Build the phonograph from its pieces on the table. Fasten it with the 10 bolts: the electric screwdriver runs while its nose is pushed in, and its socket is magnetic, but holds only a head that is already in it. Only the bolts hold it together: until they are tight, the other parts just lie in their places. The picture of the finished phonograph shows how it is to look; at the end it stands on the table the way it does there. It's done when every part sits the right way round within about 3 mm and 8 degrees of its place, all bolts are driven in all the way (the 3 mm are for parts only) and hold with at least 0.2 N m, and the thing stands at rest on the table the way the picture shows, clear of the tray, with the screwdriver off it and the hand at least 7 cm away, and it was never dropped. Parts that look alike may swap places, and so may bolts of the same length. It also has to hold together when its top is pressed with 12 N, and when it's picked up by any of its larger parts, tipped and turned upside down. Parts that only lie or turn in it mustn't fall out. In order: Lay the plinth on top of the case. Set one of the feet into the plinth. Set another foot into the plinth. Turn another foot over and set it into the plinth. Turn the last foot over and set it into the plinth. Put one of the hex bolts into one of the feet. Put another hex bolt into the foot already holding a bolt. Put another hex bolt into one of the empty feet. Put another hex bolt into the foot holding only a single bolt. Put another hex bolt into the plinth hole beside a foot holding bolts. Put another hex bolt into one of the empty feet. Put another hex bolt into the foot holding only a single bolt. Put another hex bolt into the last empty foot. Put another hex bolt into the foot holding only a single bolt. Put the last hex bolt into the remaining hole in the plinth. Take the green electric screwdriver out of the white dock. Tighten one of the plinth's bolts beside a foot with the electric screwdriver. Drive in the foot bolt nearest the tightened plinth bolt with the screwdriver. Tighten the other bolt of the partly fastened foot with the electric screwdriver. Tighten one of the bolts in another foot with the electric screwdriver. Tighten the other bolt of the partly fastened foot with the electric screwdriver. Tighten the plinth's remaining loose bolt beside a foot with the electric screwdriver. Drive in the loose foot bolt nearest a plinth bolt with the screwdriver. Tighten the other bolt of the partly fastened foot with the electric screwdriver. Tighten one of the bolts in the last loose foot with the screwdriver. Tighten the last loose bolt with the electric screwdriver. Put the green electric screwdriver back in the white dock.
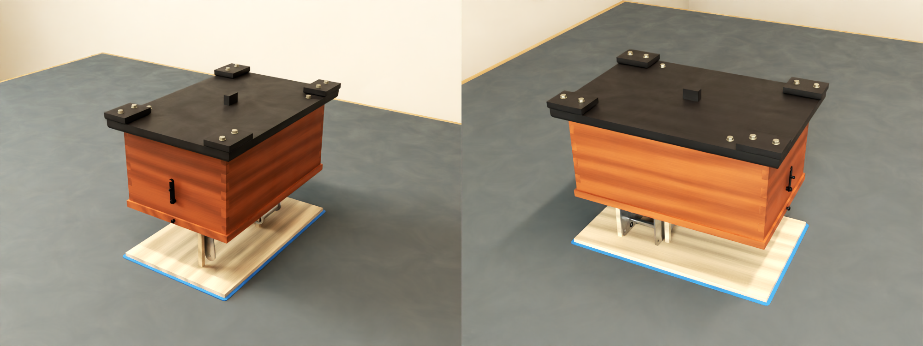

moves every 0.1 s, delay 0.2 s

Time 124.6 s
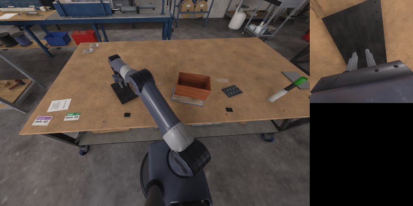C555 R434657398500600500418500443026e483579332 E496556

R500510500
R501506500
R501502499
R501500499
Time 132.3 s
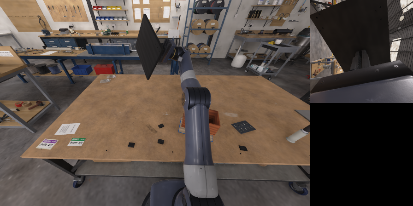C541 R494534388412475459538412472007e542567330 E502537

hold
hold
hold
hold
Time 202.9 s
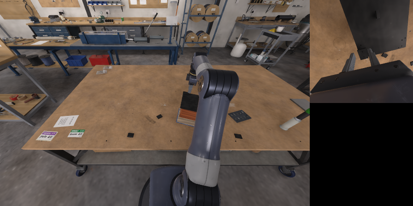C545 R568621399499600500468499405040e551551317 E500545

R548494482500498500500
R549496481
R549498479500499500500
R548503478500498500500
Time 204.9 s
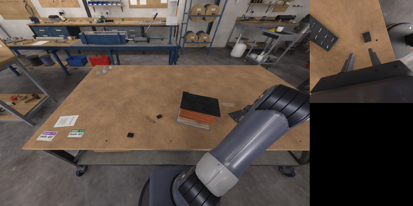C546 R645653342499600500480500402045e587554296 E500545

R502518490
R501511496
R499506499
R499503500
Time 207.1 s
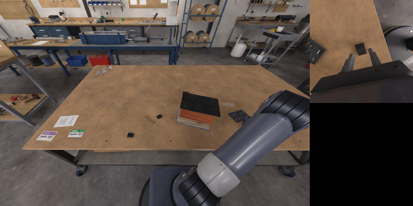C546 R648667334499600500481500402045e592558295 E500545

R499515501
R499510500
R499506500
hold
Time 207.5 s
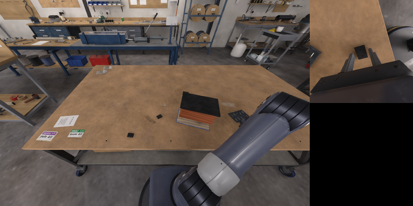C546 R648674335499600500482500402045e594562297 E500545

hold
R500499500500499499460
R500499499500499499460
R500499499500500500460
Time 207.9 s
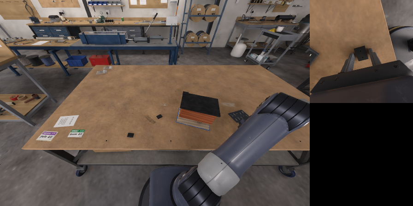C546 R648676335499600500481500402045e595563298 E500545

R499499499500500500467
R499500500
hold
hold
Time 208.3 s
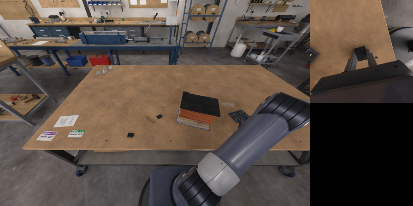C546 R648676335500600500482500402031e595562298 E500545

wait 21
R500497499
R500494500
R499488501
R499483502
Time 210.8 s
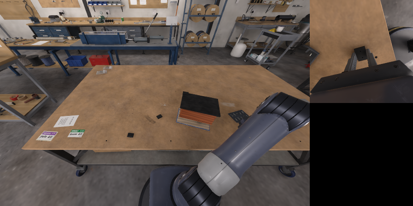C546 R648675335500600500482500402031e595562298 E500545

R497476506500501500500
R494470511
R490465517
R486462521500501501500
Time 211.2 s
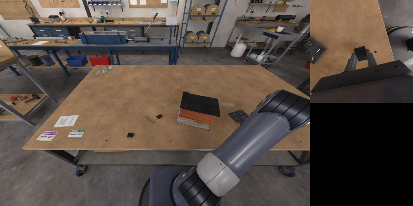C546 R647667337500600500481500402031e592559297 E500545

R482461523
R478462522
R475459523501501500500
R472458523
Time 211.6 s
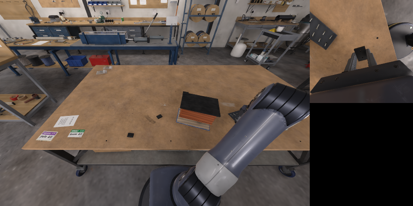C546 R640650346500600500481500402031e585553297 E500545

R469462522500501500500
R466463522
R465465520500502501500
R464466519
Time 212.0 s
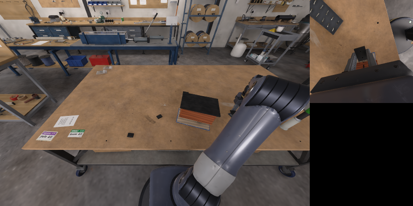C546 R627633357500600500479500402031e575547297 E500545

R462468518500501501500
R459470517500501500500
R457473514500501500500
R453476512500502501500
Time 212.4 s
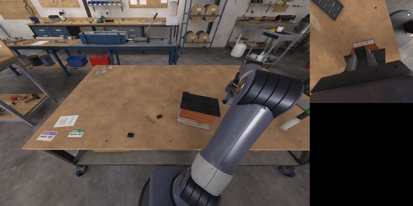C546 R611618365500600500477500403031e565543296 E500545

R452481509
R450485508500501501500
R451490507500502500500
R450495506
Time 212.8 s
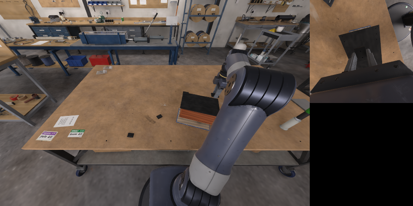C546 R590609370500600500475500403031e556539294 E500545

R449500504500502501500
R449505502500502501500
R450511501
R453516500500501500500
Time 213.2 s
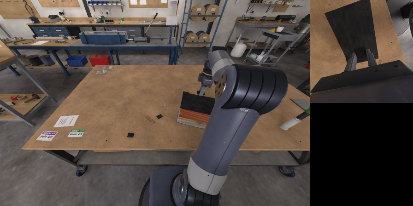C545 R572608374500600500470500405031e550537294 E500545

R460520498500502501500
R467522497
R478521498
R487518498500500500500
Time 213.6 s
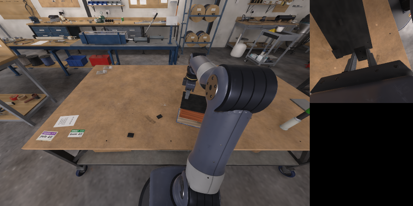C545 R552616374500600499468499405031e544536293 E500545

R494513498
R499508499
hold
hold
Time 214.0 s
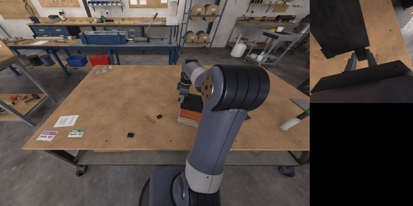C545 R547623374500600499468499405031e542537294 E500545

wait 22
R500500499
R501501498
R502502497
R502502496
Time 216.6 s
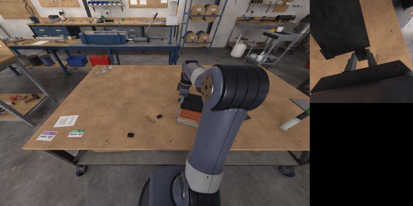C545 R547624374500600499468499405031e542537295 E500545

R502502496
R502503496
R503503496
R503502496
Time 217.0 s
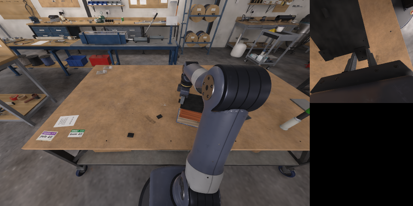C545 R548625373500600499468499405031e542537294 E500545

R502502496
R502503496
R502503495
R503503495
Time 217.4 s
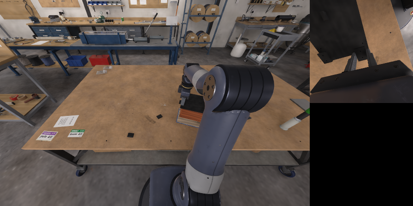C545 R549626371500600499468499405031e542536293 E500545

R503503496
R502503496
R502502496
R503502496
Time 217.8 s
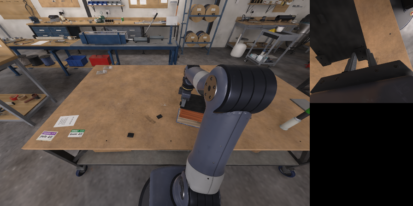C545 R550628370500600499468499405031e542536292 E500545

R503503496
R501503497
R500503499
R500503500
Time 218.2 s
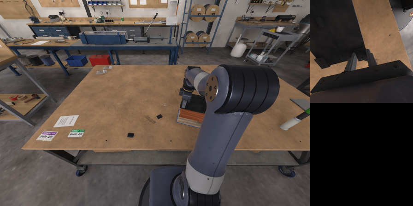C545 R551629368500600499468499405031e543536292 E500545

R501504499
R501504499
R500504500
R500500499
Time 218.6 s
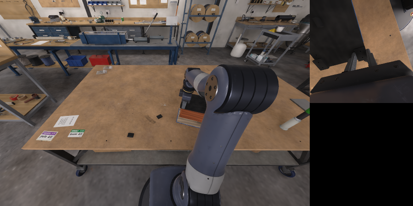C545 R551631368500600499468499405031e543536292 E500545

hold
hold
hold
hold
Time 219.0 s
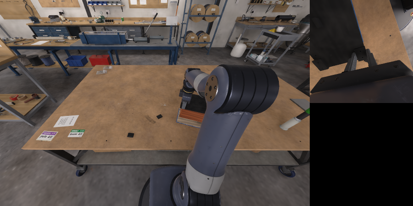C545 R551631368500600500468499405031e543536292 E500545

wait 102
R501500500500500500515
R501500500500500500509
hold
R500499499
hold
hold
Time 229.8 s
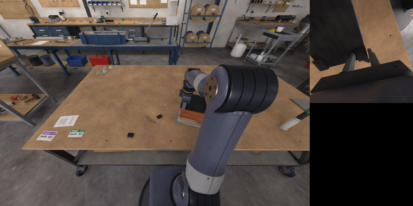C545 R551631368500600499468499405040e543536292 E500545

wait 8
R500499500
R500497500
R500494500
R499489500
R497485502500502501500
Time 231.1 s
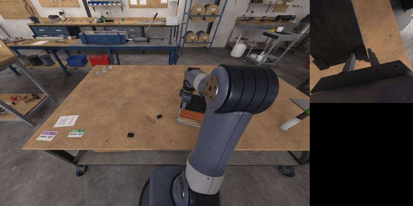C545 R551630368500600499468499405040e543536292 E500545

R491484505498505502500
R484484508496508502500
R475488512494512503500
R466494514493516504516
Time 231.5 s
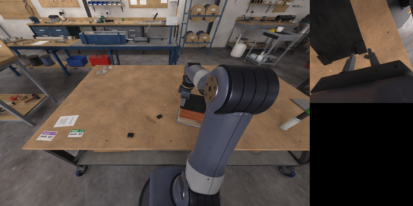C545 R548624370498600497463497407040e542536292 E500545

R458500515491518503500
R453505513489519503500
R452509510488519502500
R453511506488518501500
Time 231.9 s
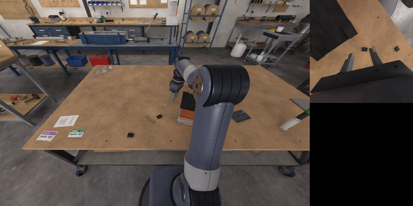C545 R532622376492599487442484420053e539540301 E500545

R453513501488517499500
R454515498487517498500
R454517495487516497500
R455518491487515496500
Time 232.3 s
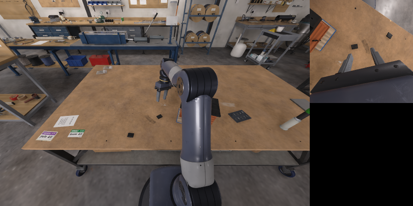C545 R511627379486595471423471443056e532548313 E500545

R457519487487515494500
R459520484487515493500
R460522481487514492500
R462523477488513491500
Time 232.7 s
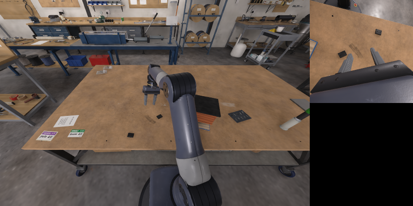C545 R491636375485588456410469469056e523557322 E500545

R465523475488512491500
R467524473488512490500
R470526471489512489500
R473526469490511489500
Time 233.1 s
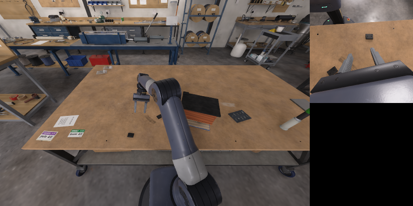C545 R474646365487580442403479492056e513566327 E500545

R478524471491509491500
R483522474493506492500
R489518478495504494500
R494513484498503497500
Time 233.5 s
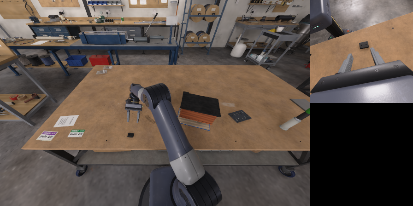C545 R463658353490573432401495509056e504572328 E500545

R498508489
R499505494
R501501497500500500500
R501500499
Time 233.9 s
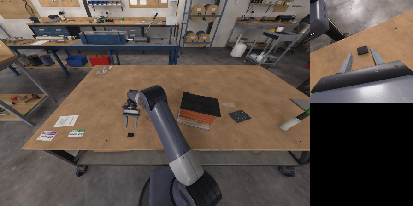C545 R460664347491571430401500513056e500574327 E500545

hold
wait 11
R501500498
R500503496
R500508494
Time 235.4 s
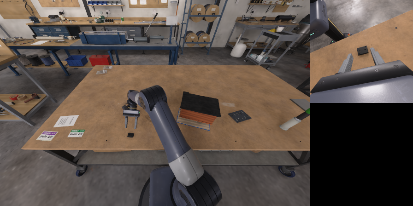C545 R460664347491571430401500513056e500575327 E500545

R500514489
R500518486
R500518487
R500514490500500501500
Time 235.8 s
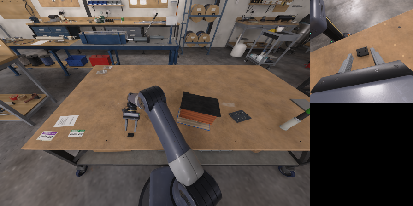C545 R459669343491571430401500513056e499575327 E500545

R500509493
R500505496
R500502498
hold
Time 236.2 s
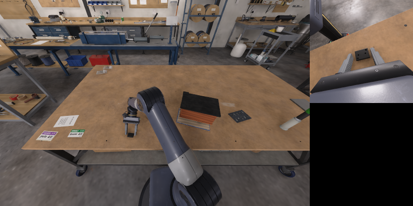C545 R459675339491570430401499513056e498577327 E500545

hold
R501499499500500500460
R501499499500500500460
R501499499500500500460
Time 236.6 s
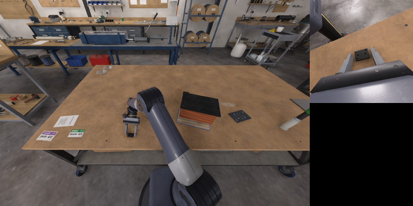C545 R459675339491570430401499513056e497577327 E500545

R501499500500500500460
R501499500500500500490
R501499499500500500490
R500499499500500500490
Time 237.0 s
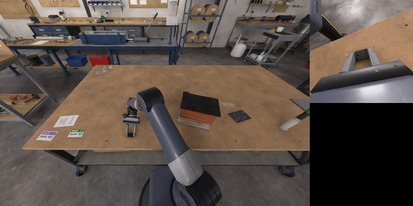C545 R459675339491570429401500513042e497577327 E500545

hold
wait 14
R501497499
R501495499
R502491500501500498500
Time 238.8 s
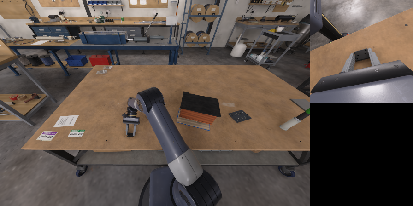C545 R459675339491570429401500513042e497577327 E500545

R503487499502500495500
R504484498503501491500
R506482498505501486500
R509484500508502480500
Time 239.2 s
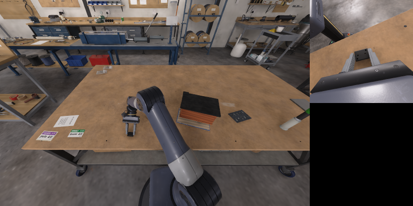C545 R459672339493572430401503513042e497575326 E500545

R510486501510504476500
R509488503513505475500
R508490504515506476500
R508492506517507477500
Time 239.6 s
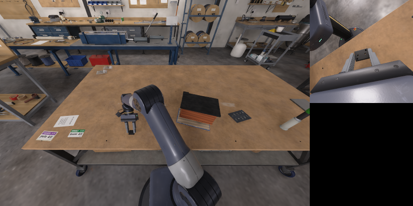C545 R463665339512578438406530519042e495569320 E500545

R507494508519507478500
R505496509521507479500
R503498509522507481500
R501499511524508484500
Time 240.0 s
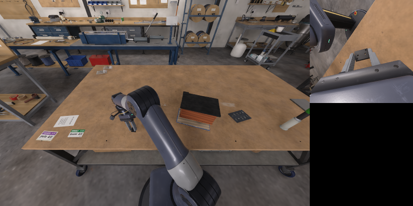C545 R466662342536582456425554539042e491567315 E500545

R500501512525508486500
R497502513526507487500
R494504514527506489500
R492506515528506492500
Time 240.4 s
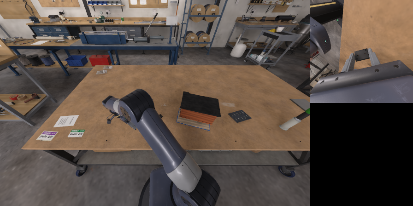C545 R466661347554581480446553566042e486568310 E500545

R491508515529505493500
R490510513527503495500
R489513510523502498500
R491514508518501500500
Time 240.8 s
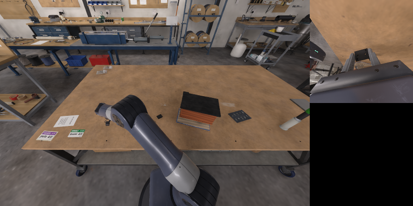C545 R463664354566575507460527587042e479572307 E500545

R493513506513500501500
R496509502507500501500
R500506500
R501503500
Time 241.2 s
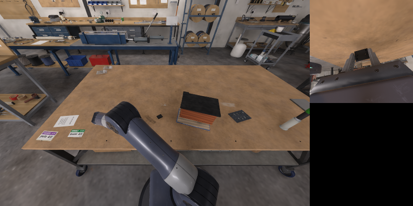C545 R459670358568569526462502592042e474577305 E500545

R501501499500500500500
hold
hold
R501499500
